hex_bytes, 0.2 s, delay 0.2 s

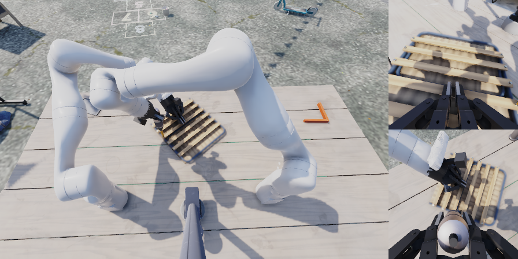R -162 604 437, 21 90 38, 88 -1 -47, 38. L -71 762 531, 55 67 -50, -62 -8 -78, 7. Camera 811, 0 85 52, 100 0 0

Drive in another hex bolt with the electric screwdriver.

80C823804800800800ACC800800800800800800E6D
